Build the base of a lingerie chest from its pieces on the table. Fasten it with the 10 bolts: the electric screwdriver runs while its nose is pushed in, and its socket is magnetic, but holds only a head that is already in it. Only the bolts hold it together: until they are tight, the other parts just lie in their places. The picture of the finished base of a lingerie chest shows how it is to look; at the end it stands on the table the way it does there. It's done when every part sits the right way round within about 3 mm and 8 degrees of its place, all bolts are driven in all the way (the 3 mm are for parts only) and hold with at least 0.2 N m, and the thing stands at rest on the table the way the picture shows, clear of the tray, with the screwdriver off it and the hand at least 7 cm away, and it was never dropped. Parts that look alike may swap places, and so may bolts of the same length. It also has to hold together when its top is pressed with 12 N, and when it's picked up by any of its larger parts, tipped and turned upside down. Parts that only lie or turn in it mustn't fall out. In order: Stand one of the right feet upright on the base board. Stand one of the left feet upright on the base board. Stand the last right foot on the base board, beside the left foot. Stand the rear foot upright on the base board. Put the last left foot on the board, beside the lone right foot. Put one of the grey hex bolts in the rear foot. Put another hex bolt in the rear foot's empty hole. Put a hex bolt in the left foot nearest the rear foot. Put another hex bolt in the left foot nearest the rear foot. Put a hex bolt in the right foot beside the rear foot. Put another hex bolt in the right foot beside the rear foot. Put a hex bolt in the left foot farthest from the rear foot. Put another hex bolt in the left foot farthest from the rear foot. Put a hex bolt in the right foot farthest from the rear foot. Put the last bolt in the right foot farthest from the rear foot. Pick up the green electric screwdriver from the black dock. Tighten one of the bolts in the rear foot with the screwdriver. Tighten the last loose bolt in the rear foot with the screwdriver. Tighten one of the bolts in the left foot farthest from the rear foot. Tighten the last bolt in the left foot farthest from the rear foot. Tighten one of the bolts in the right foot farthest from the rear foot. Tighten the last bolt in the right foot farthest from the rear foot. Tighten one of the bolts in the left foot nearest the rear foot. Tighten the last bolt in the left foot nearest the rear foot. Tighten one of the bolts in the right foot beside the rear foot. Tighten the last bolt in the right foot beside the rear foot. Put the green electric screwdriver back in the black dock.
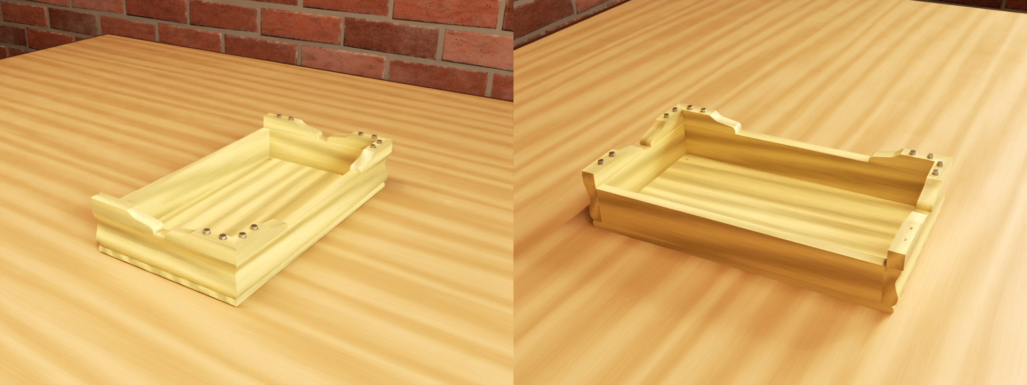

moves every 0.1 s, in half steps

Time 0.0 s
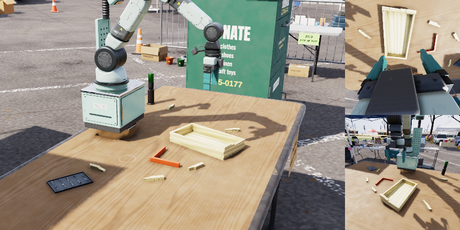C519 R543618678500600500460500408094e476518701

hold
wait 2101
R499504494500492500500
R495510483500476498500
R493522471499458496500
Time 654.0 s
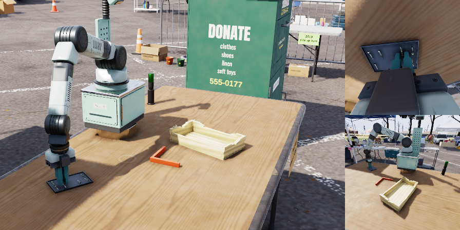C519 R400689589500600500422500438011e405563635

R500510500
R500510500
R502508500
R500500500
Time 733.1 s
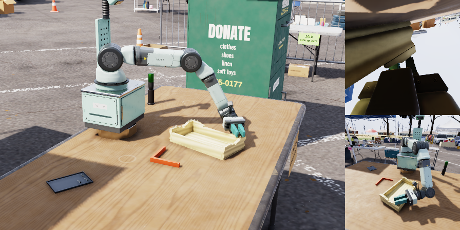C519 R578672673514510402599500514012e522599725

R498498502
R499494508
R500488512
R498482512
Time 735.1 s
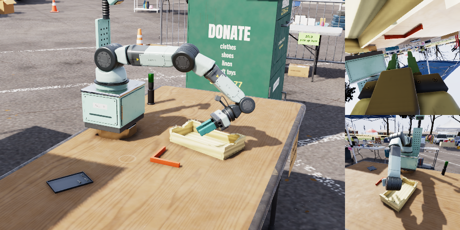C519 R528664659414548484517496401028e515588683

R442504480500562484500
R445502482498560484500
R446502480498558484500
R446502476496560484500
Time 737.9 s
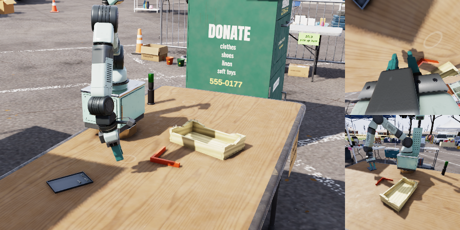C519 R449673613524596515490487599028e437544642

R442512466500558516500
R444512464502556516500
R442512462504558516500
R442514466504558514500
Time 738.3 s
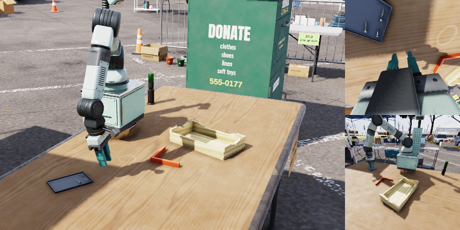C519 R436676606518598509534485593028e438547640

R440516467506556513500
R440520467508558513500
R447522472510554511500
R458526478507542509500e499540480
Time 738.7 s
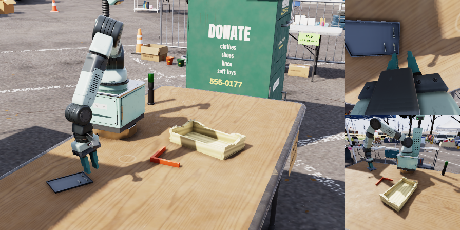C519 R424680599513599509570484570028e440555636

R469526484505530507500
R487516492503514504500
hold
hold
hold
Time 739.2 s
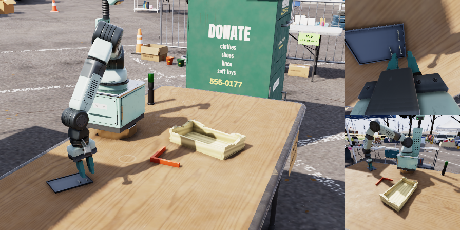C519 R421683598512599510576485563028e439560633

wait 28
R500500500500500500482
R498504500
R498508500
R498510500500498500500
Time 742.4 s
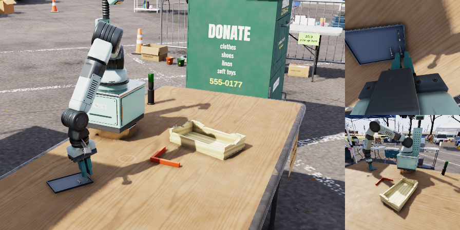C519 R421684598512599510576485563010e439560633

R500512500500496500500
R500512500
R498512500
R498512500
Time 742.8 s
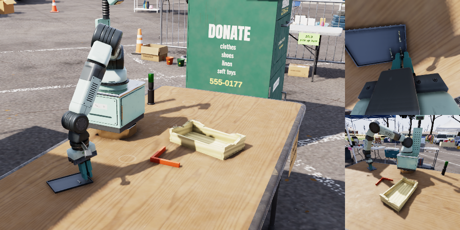C519 R421687598511599510575485564010e439562632

R500512500
R500510498
R500510498
R500510500
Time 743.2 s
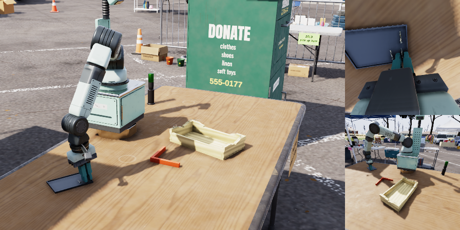C519 R421689598511599510575485564010e438564632

R500510502
R500508500
R500500500
hold
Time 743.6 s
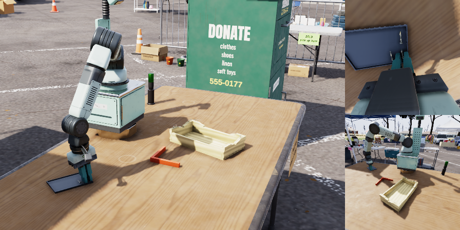C519 R421690598512599510575485564010e438564631

hold
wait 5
R500500500500498500490
hold
hold
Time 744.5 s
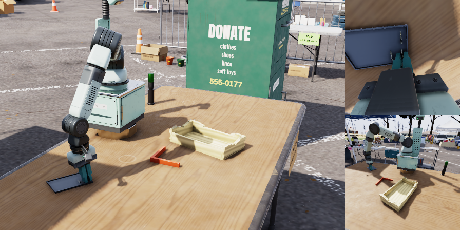C519 R421690598511599510575485565007e438564631

hold
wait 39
R502490502500498498500
R505464505500494498500
R513438508497482496500
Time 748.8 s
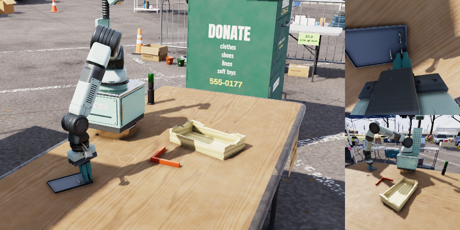C519 R421686598512599510573484566006e438561633

R524424514493464493500
R533422519491450491500
R537432519492444489500
R541444520494440487500
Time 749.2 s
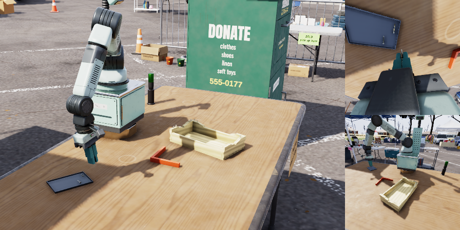C519 R428670602515599508546486588006e438546640

R542456522494440485500
R542462522496442484500
R542466524498440484500
R542470524500442484500
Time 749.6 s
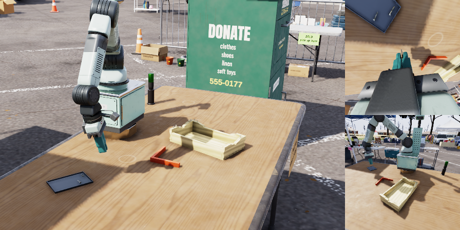C519 R437662606522597512501487599006e436539646

R540472524502442484500
R540474524504440483500
R538478525504442485500
R538482525506442485500
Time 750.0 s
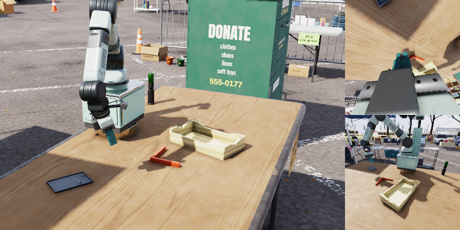C519 R446656612525594524457488589006e435536647

R540482526508440487500
R541484528510442488500
R541486528510442488500e513510492
R537488529513442490500
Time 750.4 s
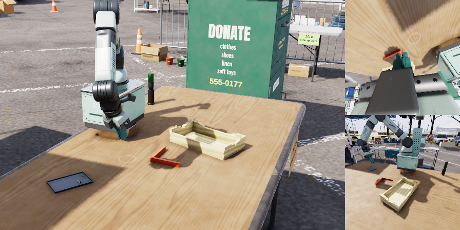C519 R455652618519589541421490560006e437538647

R534488527513440492500
R536490527515440492500
R537492529515440494500
R537492529516442496500
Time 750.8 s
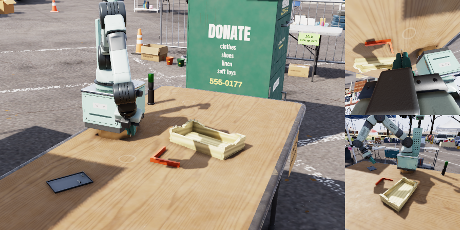C519 R463650624502583555402491518006e444541645

R536494527516442500500
R538494525516440500500
R540492524516440502500
R538492525515440504500
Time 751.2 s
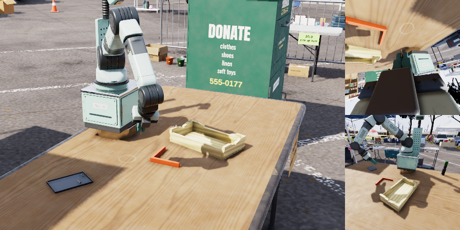C519 R471648629477576560404492472006e456546644

R538492525515440506500
R538492523513440508500
R540492522513440508500e559520517
R542490522512440510500
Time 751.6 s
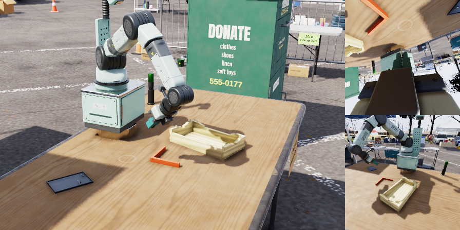C519 R479646634447568550427493432006e469550648

R544490522512440510500
R546492521510440513500
R547492519508442513500
R550492521506440515500
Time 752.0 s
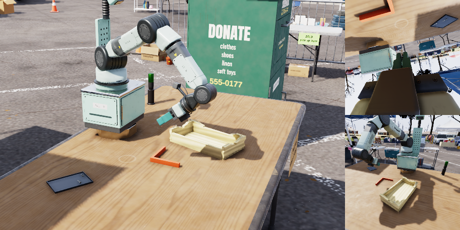C519 R489644638424560526465495407006e483554655

R556494522504438516500
R560494521502440516500
R564496521500438516500e555518552
R564496521498440514500
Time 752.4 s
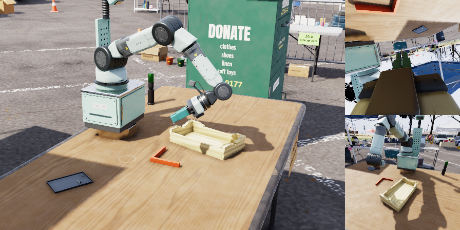C519 R502643643414549489511496401006e496558666

R572498523498438514500
R579498526496438517500
R583500528492440515500
R590500533492440513500
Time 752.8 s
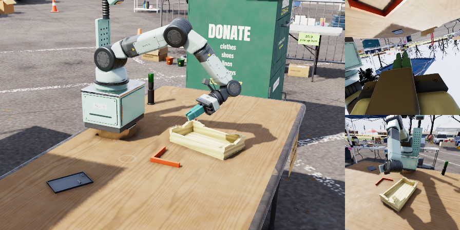C519 R519643648423539449554497416006e507562681

R592504534492440511500
R595506536489440510500
R597508540489444510500e528530565
R602510543489446508500
